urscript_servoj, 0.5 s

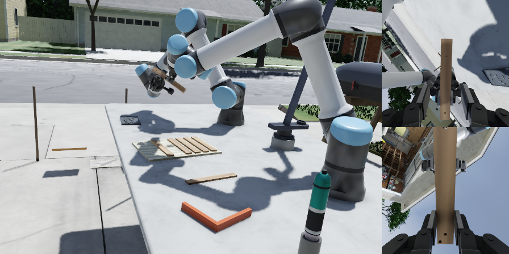R joints -41 33 107 10 43 -157, 483 -377 252, 9 89 45, -61 -30 73, 22. L joints 34 28 92 149 35 4, 446 -244 274, -23 -83 -50, 59 29 -75, 42. Camera 846 1185 443, -31 -91 -26, -95 31 7
servoj([-0.7204, 0.5728, 1.8730, 0.1740, 0.7490, -2.7433]) # right
rq_move(188) # right
servoj([0.5979, 0.4822, 1.6085, 2.6021, 0.6086, 0.0783]) # left
rq_move(128) # left

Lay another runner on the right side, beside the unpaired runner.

servoj([-0.7046, 0.5577, 2.0090, 0.0716, 0.6731, -2.8946]) # right
rq_move(216) # right
servoj([0.5985, 0.4872, 1.6106, 2.6156, 0.6065, 0.0842]) # left
